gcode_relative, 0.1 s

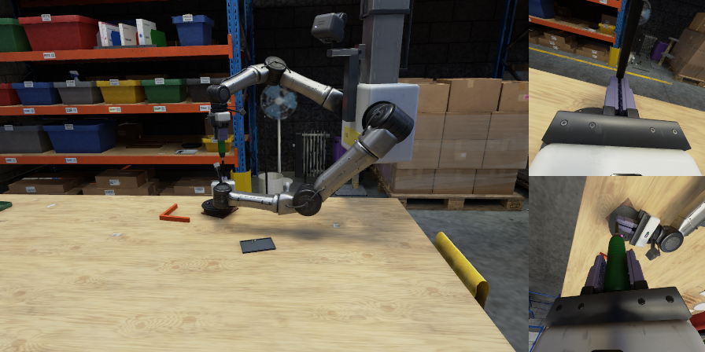R 608 -109 319, 0 0 -100, -50 87 0, 30. L 606 -102 124, 1 -100 1, -100 -1 0, 3. Base. Camera 512 1269 583, -6 -95 -31, -100 7 -3

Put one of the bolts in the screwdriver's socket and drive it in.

T1 G91 G1 X0.0 Y0.0 Z0.0 A0.0 B0.0 C0.0 S0.4
T2 G91 G1 X0.1 Y-0.1 Z-2.9 A0.3 B0.1 C0.0 S5.4
